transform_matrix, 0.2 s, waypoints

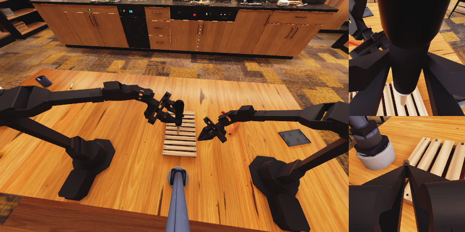R 175 -91 113, -52 75 -40, 85 52 -11, 2. L 180 16 274, -26 -89 -38, -96 27 1, 29. Camera -87 8 659, 58 6 -81, 11 -99 0
right matrix: -0.123 0.846 -0.519 0.175 0.399 0.521 0.754 -0.091 0.909 -0.114 -0.401 0.113; gripper: 0.002
left matrix: -0.096 -0.962 -0.256 0.180 -0.366 0.273 -0.890 0.016 0.926 0.008 -0.378 0.274; gripper: 0.029

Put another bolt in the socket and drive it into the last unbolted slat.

right matrix: -0.061 0.902 -0.427 0.196 0.263 0.427 0.865 -0.103 0.963 -0.059 -0.263 0.124; gripper: 0.001
left matrix: -0.095 -0.962 -0.256 0.186 -0.365 0.273 -0.890 0.003 0.926 0.009 -0.377 0.281; gripper: 0.024
